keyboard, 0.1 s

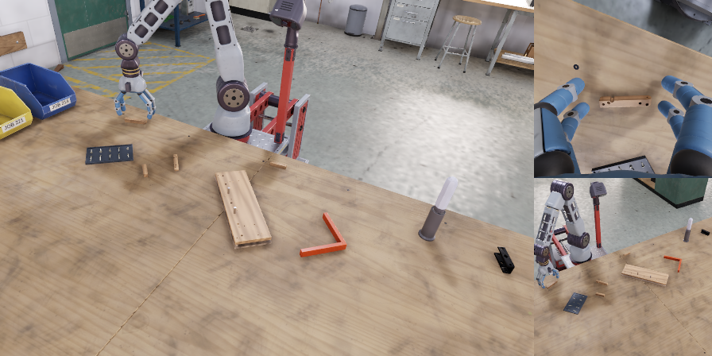R -440 728 1348, 0 100 0, 100 0 -8, 96, tips 18 -56 147, 18 56 147, -18 57 147, -18 -56 147. Base. Camera 764, 5 59 80, 100 -9 0

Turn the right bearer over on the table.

> f3 s1
